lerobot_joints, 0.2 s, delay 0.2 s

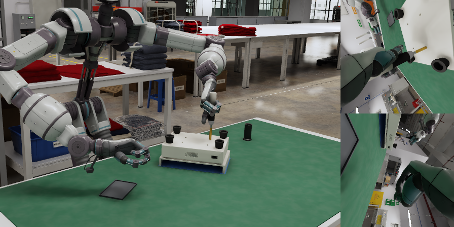R joints 82 70 -101 92 -122 -36 124, 763 -386 144, 97 5 -22, 1 97 25, 0, tips 24 50 133, 28 65 134, 9 54 85. L joints 95 51 -90 113 40 -34 -41, 773 93 242, 88 5 -47, 10 96 28, 0, tips 85 -118 97, 31 -48 98, 7 -50 89. Torso joints 502. Base. Camera 1757 -1418 715, -63 73 -26, 75 66 3
{"right_j1.pos": 82.1, "right_j2.pos": 69.8, "right_j3.pos": -100.6, "right_j4.pos": 92.3, "right_j5.pos": -121.7, "right_j6.pos": -36.0, "right_j7.pos": 124.3, "right_grip.pos": 0, "right_thumb_x.pos": 24.0, "right_thumb_y.pos": 49.8, "right_thumb_z.pos": 132.6, "right_index_x.pos": 28.0, "right_index_y.pos": 64.7, "right_index_z.pos": 134.2, "right_middle_x.pos": 9.0, "right_middle_y.pos": 54.1, "right_middle_z.pos": 85.0, "left_j1.pos": 94.8, "left_j2.pos": 50.7, "left_j3.pos": -90.2, "left_j4.pos": 112.7, "left_j5.pos": 39.9, "left_j6.pos": -33.5, "left_j7.pos": -40.8, "left_grip.pos": 0, "left_thumb_x.pos": 84.7, "left_thumb_y.pos": -117.9, "left_thumb_z.pos": 97.4, "left_index_x.pos": 30.9, "left_index_y.pos": -48.5, "left_index_z.pos": 97.5, "left_middle_x.pos": 7.0, "left_middle_y.pos": -50.4, "left_middle_z.pos": 88.7, "t1.pos": 501.6, "forward.pos": 0.0, "left.pos": 0.0, "turn_left.pos": 0.0}

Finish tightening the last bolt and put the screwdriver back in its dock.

{"right_j1.pos": 82.1, "right_j2.pos": 69.7, "right_j3.pos": -100.6, "right_j4.pos": 92.2, "right_j5.pos": -121.7, "right_j6.pos": -36.0, "right_j7.pos": 124.4, "right_grip.pos": 0, "right_thumb_x.pos": 24.2, "right_thumb_y.pos": 50.4, "right_thumb_z.pos": 132.3, "right_index_x.pos": 27.8, "right_index_y.pos": 63.9, "right_index_z.pos": 133.8, "right_middle_x.pos": 9.0, "right_middle_y.pos": 54.1, "right_middle_z.pos": 85.0, "left_j1.pos": 94.6, "left_j2.pos": 50.5, "left_j3.pos": -90.3, "left_j4.pos": 112.5, "left_j5.pos": 39.4, "left_j6.pos": -33.7, "left_j7.pos": -40.8, "left_grip.pos": 0, "left_thumb_x.pos": 82.9, "left_thumb_y.pos": -118.3, "left_thumb_z.pos": 98.4, "left_index_x.pos": 31.7, "left_index_y.pos": -49.0, "left_index_z.pos": 91.0, "left_middle_x.pos": 7.6, "left_middle_y.pos": -51.9, "left_middle_z.pos": 82.2, "t1.pos": 501.6, "forward.pos": 0.0, "left.pos": 0.0, "turn_left.pos": 0.0}
